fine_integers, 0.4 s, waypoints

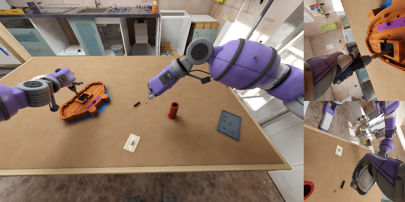R 486 -13 933, 42 26 -87, -61 79 -6, 0, tips 18 40 107, 19 52 109, 6 45 63, -10 43 56. L 610 451 926, 60 72 -35, -77 64 1, 0, tips 64 -96 79, 21 -40 83, 5 -36 75, -11 -29 61. Base. Head 0 50. Camera 179 0 1254, 64 0 -76, 0 -100 0
48643,-1315,93304,-8766,24904,1447,0,1772,3990,10675,1937,5177,10861,627,4495,6272,-990,4314,5582,60977,45117,92597,-8273,17880,5906,0,6426,-9632,7868,2110,-3999,8275,485,-3597,7520,-1116,-2942,6059,0,0,0,0,8713

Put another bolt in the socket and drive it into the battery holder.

49059,2916,93409,-8283,24255,1673,0,1961,5505,9755,2237,3577,9561,624,4518,6336,-986,4239,5645,60869,45122,92125,-8252,17850,5919,15,6418,-9605,8008,2139,-4021,7709,512,-3714,7035,-1116,-3268,5607,0,0,0,0,8709
